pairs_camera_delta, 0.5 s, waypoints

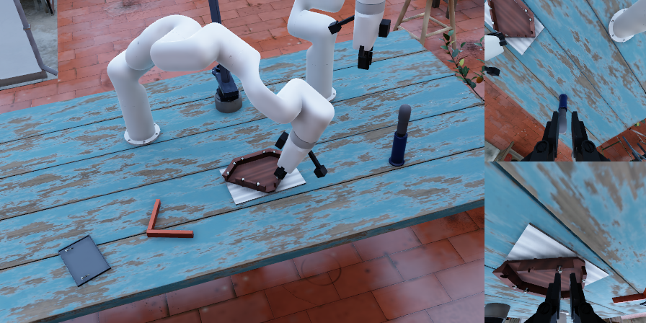R 119 24 1508, -30 58 76, -48 59 -65, 12. L 345 -289 1447, 8 74 66, 43 -63 65, 17. Camera 1113, -7 -74 -67

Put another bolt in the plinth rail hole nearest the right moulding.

R: position x=-169 y=+62 z=-66 rotation rx=+0.4 ry=-7.1 rz=-23.3 | L: position x=+0 y=+0 z=+0
